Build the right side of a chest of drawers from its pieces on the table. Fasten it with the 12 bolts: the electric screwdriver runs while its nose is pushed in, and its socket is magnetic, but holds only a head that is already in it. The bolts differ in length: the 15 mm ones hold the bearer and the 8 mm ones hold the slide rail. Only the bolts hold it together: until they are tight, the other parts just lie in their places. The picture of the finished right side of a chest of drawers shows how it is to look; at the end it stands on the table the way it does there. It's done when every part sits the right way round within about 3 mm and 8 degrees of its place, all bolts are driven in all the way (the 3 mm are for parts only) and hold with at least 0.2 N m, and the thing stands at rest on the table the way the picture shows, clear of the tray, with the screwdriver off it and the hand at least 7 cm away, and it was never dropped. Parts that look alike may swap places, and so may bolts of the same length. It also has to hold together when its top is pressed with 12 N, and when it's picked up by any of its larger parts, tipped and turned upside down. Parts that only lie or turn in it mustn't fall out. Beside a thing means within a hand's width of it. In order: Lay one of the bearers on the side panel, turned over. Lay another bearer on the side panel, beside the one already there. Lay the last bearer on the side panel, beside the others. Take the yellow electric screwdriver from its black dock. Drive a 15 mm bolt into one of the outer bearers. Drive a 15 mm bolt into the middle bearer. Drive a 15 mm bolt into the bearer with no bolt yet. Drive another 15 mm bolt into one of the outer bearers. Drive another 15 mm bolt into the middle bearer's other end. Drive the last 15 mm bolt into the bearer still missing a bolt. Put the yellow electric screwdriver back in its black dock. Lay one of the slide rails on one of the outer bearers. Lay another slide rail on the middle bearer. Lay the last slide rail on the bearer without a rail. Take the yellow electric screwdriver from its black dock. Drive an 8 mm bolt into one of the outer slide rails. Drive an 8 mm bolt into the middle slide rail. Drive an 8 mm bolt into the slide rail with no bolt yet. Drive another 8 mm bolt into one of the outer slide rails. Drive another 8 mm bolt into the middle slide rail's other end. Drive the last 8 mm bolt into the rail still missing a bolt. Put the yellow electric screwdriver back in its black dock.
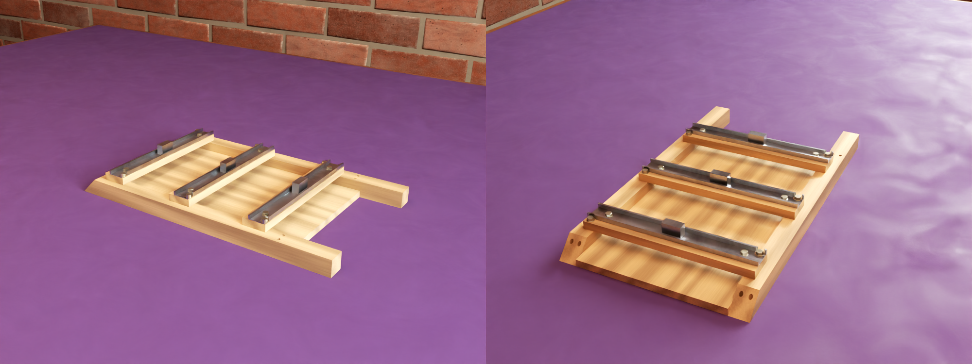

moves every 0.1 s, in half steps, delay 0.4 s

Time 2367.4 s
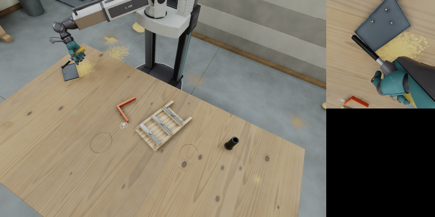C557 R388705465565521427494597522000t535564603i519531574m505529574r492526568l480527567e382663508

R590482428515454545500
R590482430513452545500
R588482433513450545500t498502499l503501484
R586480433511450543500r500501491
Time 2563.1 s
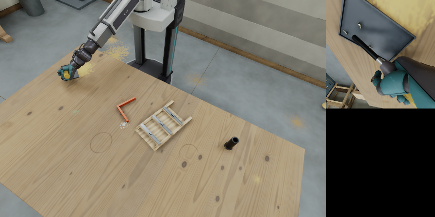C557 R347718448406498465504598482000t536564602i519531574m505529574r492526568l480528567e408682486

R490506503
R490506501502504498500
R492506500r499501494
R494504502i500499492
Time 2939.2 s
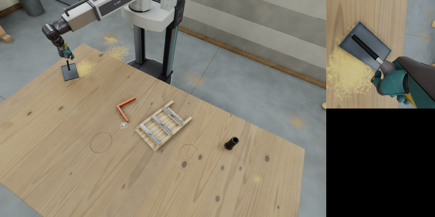C557 R365714491557570544425566491000t536564602i520531574m505529574r491526568l480528567e375656491

Rr500501491
Ri500499493
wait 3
Rm501500500
Rt498502499
hold
Rt497503499
hold
Rm500500499
Rt499502499
Rt499501499
hold
Rm499500499
hold
Rt499502500
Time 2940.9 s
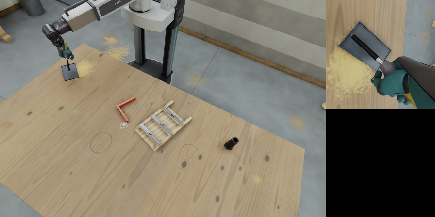C557 R365714491557570544425566491000t535564602i519531573m506529574r491526568l480528567e375656491

Rt498502500
Rt498503499r501501491
Rt498502499i501498494
Rt499502499
Rr500501491
Rm501500500
hold
hold
hold
Ri501499494
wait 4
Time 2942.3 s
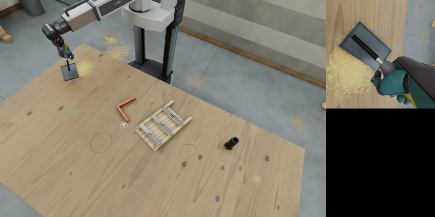C557 R365714491557570544425566491000t536564603i519531574m506529574r492526568l480528567e375656491

Rm499500499
Ri501499493r499501491
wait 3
Rr500501491
hold
hold
Rm501500500
hold
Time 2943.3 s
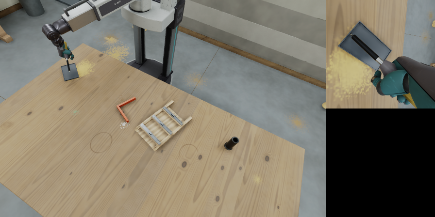C557 R365714491557570544425566491000t536564603i519531574m505529574r491526568l480528567e375656491

hold
hold
Rm500500499
hold
hold
hold
Ri501500494
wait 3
Rr501501491
Rm499500499
hold
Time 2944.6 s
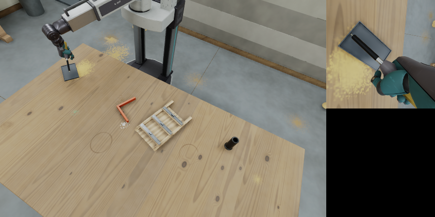C557 R365714491557570544425566491000t536564603i519532574m505529574r492526568l480528567e375656491

Rr500501491
Ri501499493
hold
hold
Rm501500500
hold
hold
Rl502501486
hold
Rr499501491
Ri500498493
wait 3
Rr500501491
Rm499500499
hold
Ri501499494
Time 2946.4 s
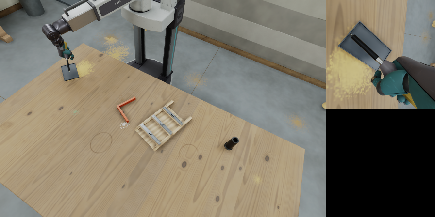C557 R365714491557570544425566491000t536564603i519531573m505529574r491526568l480528567e375656491

hold
hold
hold
Rm501500499
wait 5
Rl503501485
Rr501501491
hold
Rm500499500
Rr500501491
hold
hold
Rl502501486
hold
Rm499501499
hold
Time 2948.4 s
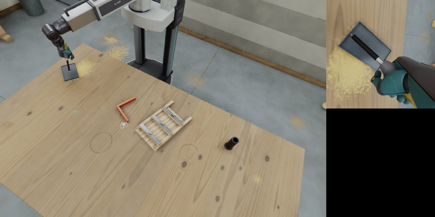C557 R365714491557570544425566491000t536564603i519531573m506528574r492526568l480528567e375656491

hold
hold
Rr499501491
hold
Rm501500499
hold
Rr500501491l502501486
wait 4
Ri502499494
hold
hold
hold
Ri501499494
hold
hold
hold
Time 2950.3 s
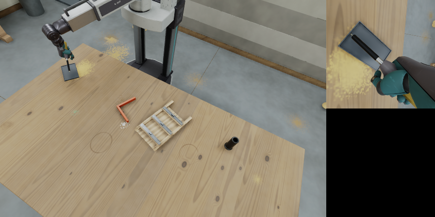C557 R365714491557570544425566491000t536564602i520531574m506529574r491526568l480528567e375656491

R508496494498496504500i500499493
R531492480499486510500m499500500
R556488465497476514500
R573486452497466518500
R583484445495462522500
R587482441495460524500m501500500r501501491
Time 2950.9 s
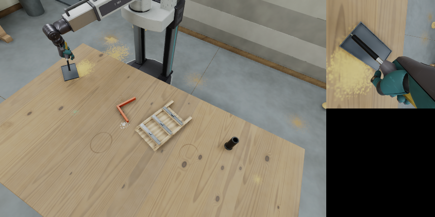C557 R368714490553572546424564488000t536564603i519531574m506529574r491526568l480528567e379655490

R589480441495458524500
R588480439495458522500l502501485
R590480436495458522500r500501491
R592482436495458522500
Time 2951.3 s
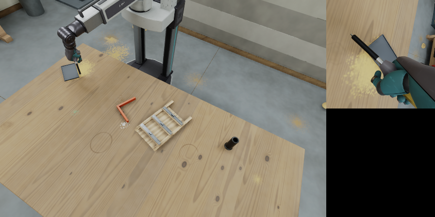C557 R384711479527579555421551466000t536564603i519531574m505529574r492526568l480528567e404652483

R594486438493456524500
R594488438493458522500
R594488436495458522500
R592488434495458522500
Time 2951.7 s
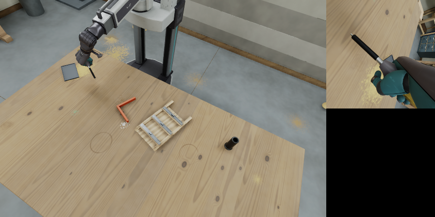C557 R402707466495582557428537441000t536564603i519531573m506529574r492526568l480528567e431650479

R590488436495456522500
R589488441495456522500
R589488441495458522500
R591488442495458522500
